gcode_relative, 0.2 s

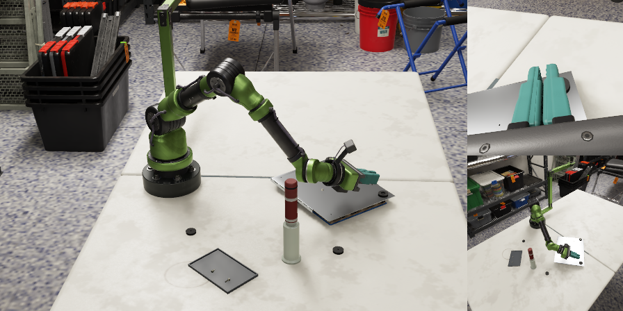R 568 -90 85, 77 52 -37, 55 -84 -3, 6. Camera 422 -1718 1019, -12 87 -47, 99 11 -4

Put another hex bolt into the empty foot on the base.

G91 G1 X22.6 Y4.1 Z-6.3 A0.4 B-2.9 C-0.5 S0.4
